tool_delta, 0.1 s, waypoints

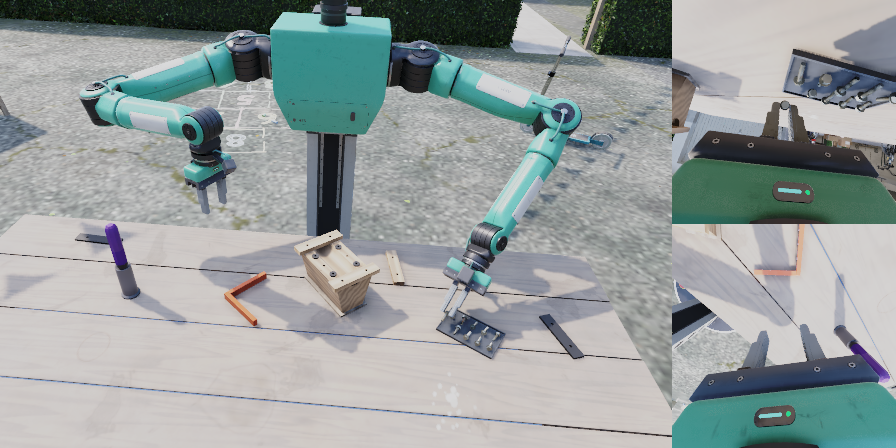R -278 647 956, 1 100 0, -56 0 -83, 46. L 318 849 811, -48 68 -55, 80 8 -60, 14. Base. Camera 1659, 2 59 81, 100 -4 0

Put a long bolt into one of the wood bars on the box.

R500500500 L446440501508528450486 B500500500
